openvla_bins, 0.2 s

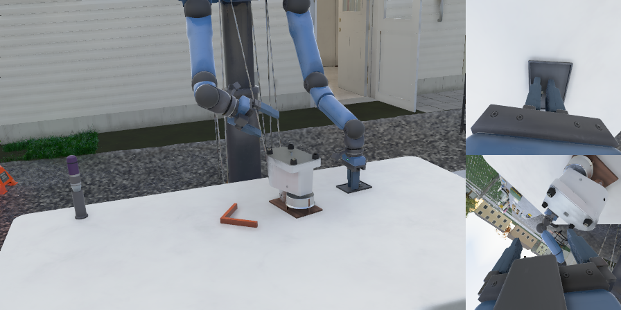R 110 -104 1566, 86 36 37, -52 55 66, 94. L 465 115 1841, 6 95 31, -27 -28 92, 15. Base. Camera 1480, -6 -95 -31

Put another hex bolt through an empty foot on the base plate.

128 128 128 128 128 128 255 131 128 129 128 128 128 40 128 128 128
